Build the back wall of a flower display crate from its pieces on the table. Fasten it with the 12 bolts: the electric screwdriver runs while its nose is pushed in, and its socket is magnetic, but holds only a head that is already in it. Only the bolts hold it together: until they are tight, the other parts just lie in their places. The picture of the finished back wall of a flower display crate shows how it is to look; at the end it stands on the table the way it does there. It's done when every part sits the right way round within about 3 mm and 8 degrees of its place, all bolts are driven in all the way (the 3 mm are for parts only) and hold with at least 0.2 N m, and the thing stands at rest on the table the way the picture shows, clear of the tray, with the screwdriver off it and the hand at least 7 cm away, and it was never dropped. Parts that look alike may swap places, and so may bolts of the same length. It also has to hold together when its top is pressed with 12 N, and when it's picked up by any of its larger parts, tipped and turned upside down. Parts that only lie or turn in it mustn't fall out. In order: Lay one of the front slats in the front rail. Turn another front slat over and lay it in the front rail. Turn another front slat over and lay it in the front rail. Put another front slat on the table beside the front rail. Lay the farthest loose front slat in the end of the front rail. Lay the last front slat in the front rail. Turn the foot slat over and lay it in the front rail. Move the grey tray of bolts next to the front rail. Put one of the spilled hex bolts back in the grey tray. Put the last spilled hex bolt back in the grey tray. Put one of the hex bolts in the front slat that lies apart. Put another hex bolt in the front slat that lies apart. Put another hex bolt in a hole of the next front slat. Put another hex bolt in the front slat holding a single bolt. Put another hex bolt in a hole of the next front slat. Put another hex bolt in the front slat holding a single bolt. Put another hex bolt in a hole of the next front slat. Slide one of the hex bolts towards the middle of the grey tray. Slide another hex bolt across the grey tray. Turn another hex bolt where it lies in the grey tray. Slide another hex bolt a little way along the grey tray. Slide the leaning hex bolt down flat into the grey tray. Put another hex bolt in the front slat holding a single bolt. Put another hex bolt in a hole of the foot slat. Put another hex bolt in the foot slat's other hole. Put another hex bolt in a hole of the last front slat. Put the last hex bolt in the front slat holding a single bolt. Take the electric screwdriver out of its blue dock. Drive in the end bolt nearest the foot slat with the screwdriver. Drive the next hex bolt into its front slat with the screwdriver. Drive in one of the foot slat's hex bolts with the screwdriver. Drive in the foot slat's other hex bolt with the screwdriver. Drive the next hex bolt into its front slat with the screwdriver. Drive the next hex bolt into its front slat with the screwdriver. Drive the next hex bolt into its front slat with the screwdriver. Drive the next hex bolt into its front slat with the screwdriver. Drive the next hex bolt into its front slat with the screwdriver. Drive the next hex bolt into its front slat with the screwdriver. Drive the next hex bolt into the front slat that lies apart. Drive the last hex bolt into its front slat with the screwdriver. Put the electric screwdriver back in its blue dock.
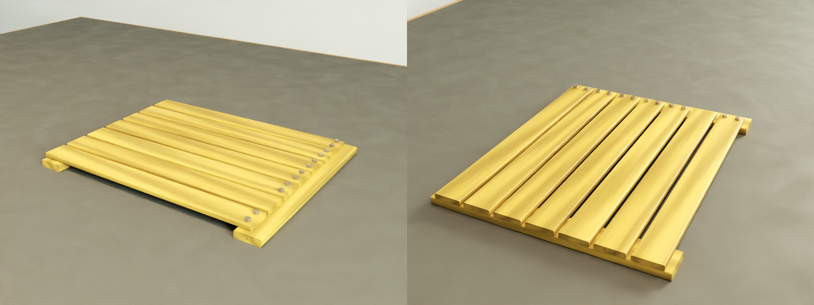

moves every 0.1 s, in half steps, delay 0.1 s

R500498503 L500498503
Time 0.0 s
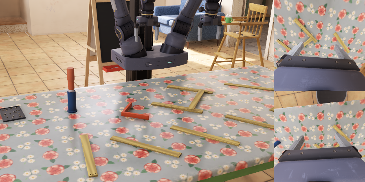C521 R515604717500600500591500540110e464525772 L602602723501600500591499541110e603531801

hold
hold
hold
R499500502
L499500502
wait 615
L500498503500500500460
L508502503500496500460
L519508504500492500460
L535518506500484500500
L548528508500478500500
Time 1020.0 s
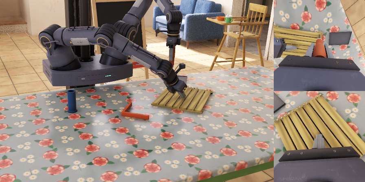C521 R565666670551576540562500422000e466585655 L551630717500600501532499595034e525540784

hold
hold
L497498500
L497504500
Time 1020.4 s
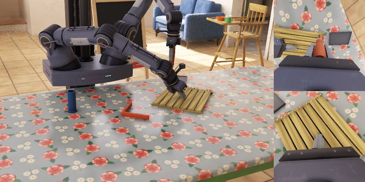C521 R565666670551576540562500422000e466585655 L551630717500600501532499595034e525540784

L497508500
L497508500
L497508500
L498508503
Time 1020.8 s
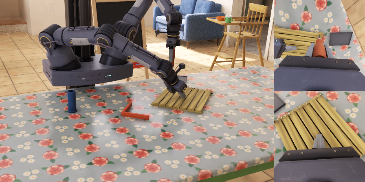C521 R565666670551576540562500422000e466585655 L551632717500600500532500595034e526540783

L498508503
R496508502
L499504502
L499506502501498498500
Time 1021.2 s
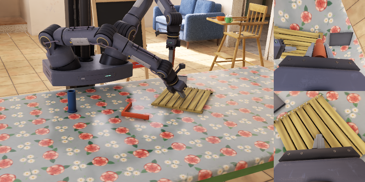C521 R565666670551576540562500422000e466585655 L551632717500600500532500595034e526540783

hold
hold
L499506502
hold
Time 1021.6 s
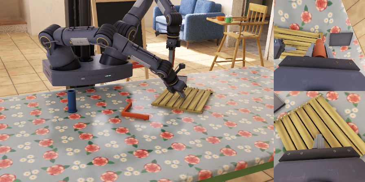C521 R565666670551576540562499422000e466585655 L551633717500600500531500595034e526540782

hold
L498506503
hold
hold
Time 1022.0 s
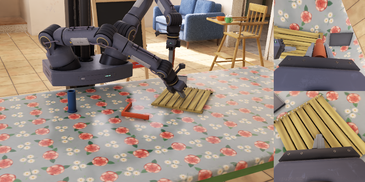C521 R565666670551576540562499422000e466585655 L551633717500600500531500595034e526540782

hold
hold
hold
Le434394387
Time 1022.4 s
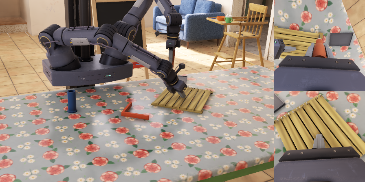C521 R565666670551576540562499422000e466585655 L551633717500600500531500595034e526540782

hold
L499506502
hold
hold
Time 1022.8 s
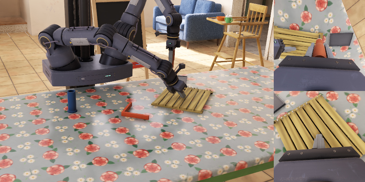C521 R565666670551576540562499422000e466586655 L551633717500600501531499595034e518526769

hold
hold
L498506503
hold
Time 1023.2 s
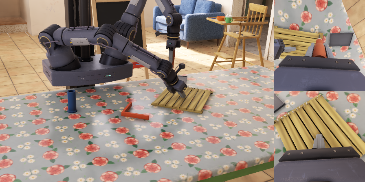C521 R565666670551576540562499422000e466586655 L551633717500600500531500595034e518527769

hold
hold
hold
hold
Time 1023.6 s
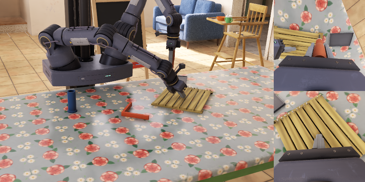C521 R565666670551576540562499422000e466586655 L551634717500600500531500595034e518527769

hold
Le479472450
hold
hold
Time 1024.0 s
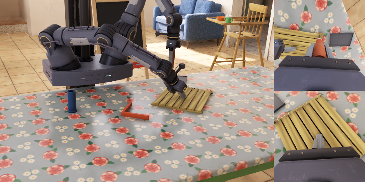C521 R565666670551576540562499422000e466585655 L551634717500600500531500595034e517525766

L498506503
hold
hold
hold
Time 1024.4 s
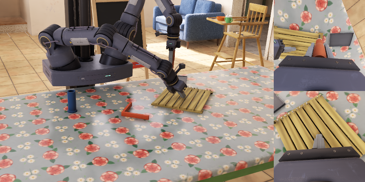C521 R565666670551576540562499422000e466586655 L551634717500600500531500595034e516523763

hold
hold
hold
hold
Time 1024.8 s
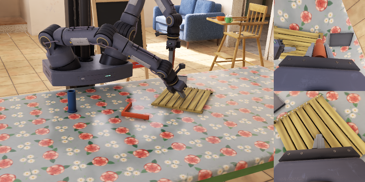C521 R565666670551576540562499422000e466586655 L551634717500600500531500595034e516523763

L498506503
hold
hold
hold
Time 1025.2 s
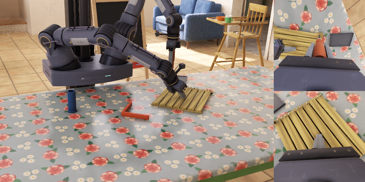C521 R565666670551576540562499422000e466586655 L551634717500600500530500595034e516523763

hold
hold
hold
hold
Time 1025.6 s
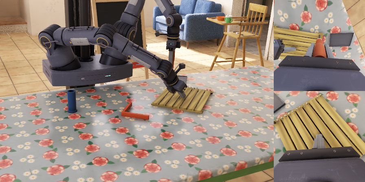C521 R565666670551576540562499422000e466586655 L551634717500600500531500595034e516523763

hold
L498506503
hold
hold
hold
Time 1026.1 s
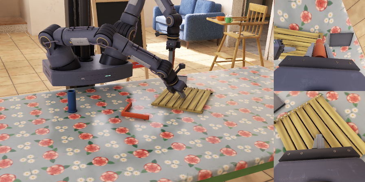C521 R565666670551576540562499422000e466586655 L551634717500600501531499595034e516523763

hold
L498504503
hold
hold
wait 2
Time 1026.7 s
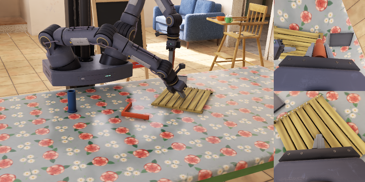C521 R565666670551576540562499422000e466586655 L551634717500600501531500595034e516523763

Le484482458
hold
hold
hold
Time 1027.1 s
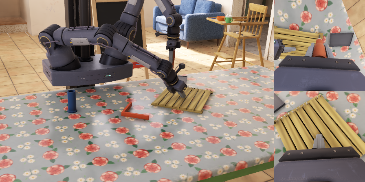C521 R565666670551576540562499422000e466586655 L551634717500600501531500595034e514521758

hold
hold
hold
hold
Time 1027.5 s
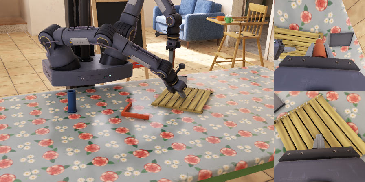C521 R565666670551576540562499422000e466586655 L551634717500600501531499595034e514521758

hold
hold
hold
hold
hold
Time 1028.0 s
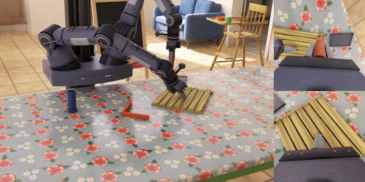C521 R565666670551576540562499422000e466586655 L551634717500600501531499595034e514521758

hold
hold
hold
hold
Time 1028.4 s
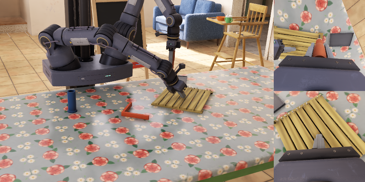C521 R565666670551576540562499422000e466586655 L551634717500600501531499595034e514521758

hold
hold
hold
hold
hold
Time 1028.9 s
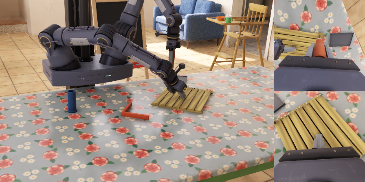C521 R565666670551576540562499422000e466586655 L551634717500600501531499595034e514521758

hold
hold
hold
hold
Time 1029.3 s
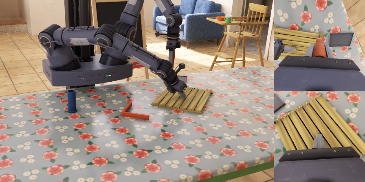C521 R565666670551576540562499422000e466586655 L551634717500600501531499595034e514521758

hold
hold
hold
hold
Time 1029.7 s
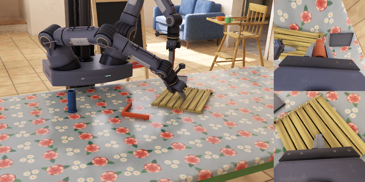C521 R565666670551576540562499422000e466586655 L551634717500600501531499595034e514521758

hold
hold
hold
hold
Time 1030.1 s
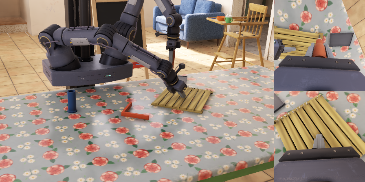C521 R565666670551576540562499422000e466586655 L551634717500600501531499595034e514521758

hold
hold
hold
hold
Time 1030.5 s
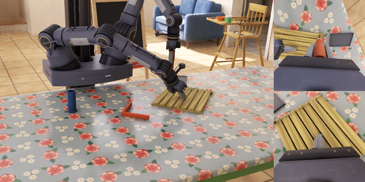C521 R565666670551576540562499422000e466586655 L551634717500600501531499595034e514521758

hold
hold
hold
hold
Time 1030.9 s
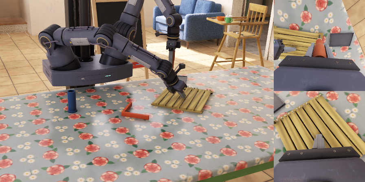C521 R565666670551576540562499422000e466586655 L551634717500600501531499595034e514521758

hold
hold
hold
hold
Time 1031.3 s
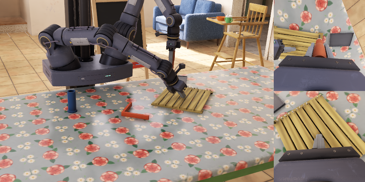C521 R565666670551576540562499422000e466586655 L551634717500600501531499595034e514521758

hold
hold
hold
hold
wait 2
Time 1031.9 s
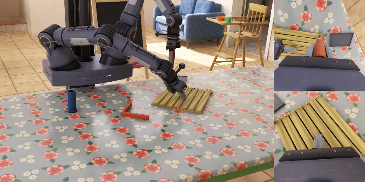C521 R565666670551576540562499422000e466586655 L551634717500600501531499595034e514521758

hold
hold
hold
hold
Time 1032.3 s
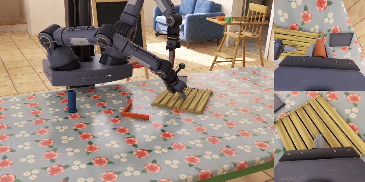C521 R565666670551576540562499422000e466586655 L551634717500600501531499595034e514521758

hold
hold
hold
hold
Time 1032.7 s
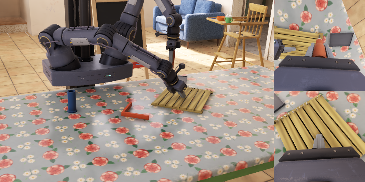C521 R565666670551576540562499422000e466586655 L551634717500600501531499595034e514521758

hold
hold
hold
hold
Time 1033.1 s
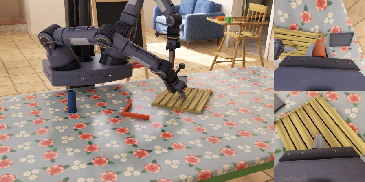C521 R565666670551576540562499422000e466586655 L551634717500600501531499595034e514521758

hold
hold
hold
hold
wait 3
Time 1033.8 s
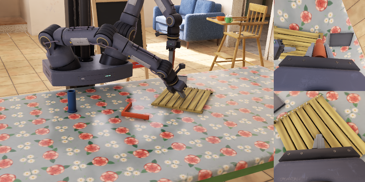C521 R565666670551576540562499422000e466586655 L551634717500600501531499595034e514521758

L498498503
L498492503
L499480502
L504472498
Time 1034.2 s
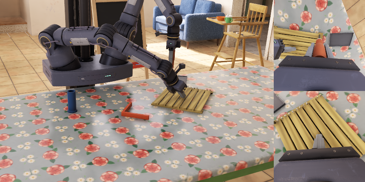C521 R565666670551576540562500422000e466586655 L551633717500600500531500595034e513520758

L514476495
L518488493
L513496492
L505500496e486484445
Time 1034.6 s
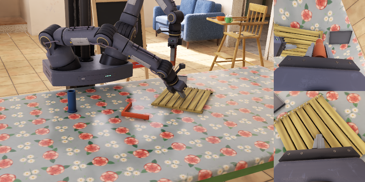C521 R565666670551576540562500422000e466585655 L554630716500600501531499595034e512520759

L501500498
hold
hold
hold
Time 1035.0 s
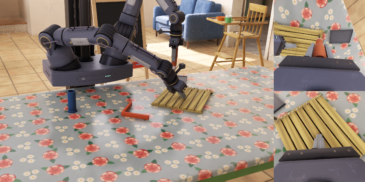C521 R565666670551576540562500422000e466585655 L555630715500600501531499595034e510518751

hold
hold
hold
L496500502
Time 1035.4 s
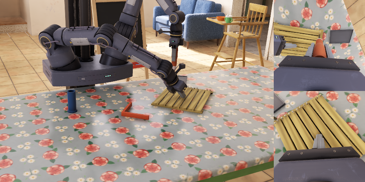C521 R565666670551576540562500422000e466585655 L555630715500600501531499595034e510518751

L496506502
L496508502
L497508500
L497508500
